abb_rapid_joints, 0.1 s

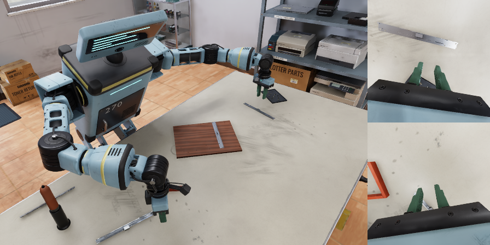R joints 123 32 -99 69 95 -83 -13, 634 -247 90, 0 0 -100, 76 -65 0, 30. L joints 98 72 -67 54 84 -87 61, 477 687 60, 0 0 -100, -98 18 0, 30. Torso joints 355. Base. Camera 1078 -564 851, -57 57 -59, 73 68 -5
T_ROB_R: MoveAbsJ [123.0,32.2,-99.4,69.0,94.9,-83.0,-12.8], vmax, fine, tool0;
T_ROB_R: g_MoveTo 29.9;
T_ROB_L: MoveAbsJ [98.0,71.8,-67.0,53.9,83.7,-86.9,60.5], vmax, fine, tool0;
T_ROB_L: g_MoveTo 29.9;
Set_torso [355.5];
Set_base [0.0,0.0,0.0];

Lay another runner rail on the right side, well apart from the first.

T_ROB_R: MoveAbsJ [123.0,32.1,-99.5,68.9,94.9,-83.0,-12.8], vmax, fine, tool0;
T_ROB_L: MoveAbsJ [98.0,71.6,-67.0,53.5,83.7,-86.9,60.3], vmax, fine, tool0;
Set_base [6.0,-19.8,0.0];
